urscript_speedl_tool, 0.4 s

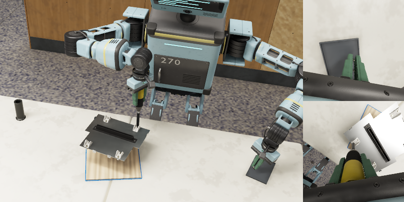R 19 1011 1328, 0 100 0, -70 0 -71, 35. L 555 1249 1213, -19 98 5, -66 -17 73, 6. Base. Camera 1291, 4 60 80, 100 -7 0

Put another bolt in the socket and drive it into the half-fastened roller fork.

speedl(in_tool([0.000, 0.000, 0.000, 0.00, 0.00, 0.00]), a=5) # right
rq_move(196) # right
speedl(in_tool([-0.007, 0.002, 0.001, 0.09, -0.14, 1.64]), a=5) # left
rq_move(236) # left
set_base([0.000, 0.000, 0.000])
